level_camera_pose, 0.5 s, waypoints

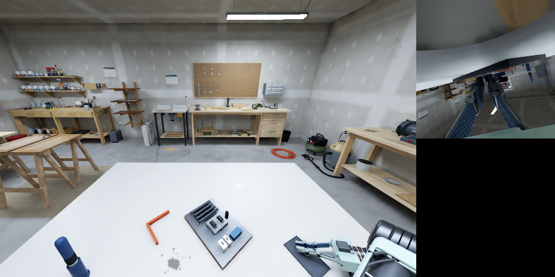R 423 693 401, -88 31 36, -38 0 -93, 11. Base. Camera 720, 0 37 93, 100 0 0
R606673350412531536462500407011 B500500500

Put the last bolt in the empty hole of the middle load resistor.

R606676350412532535463500407011
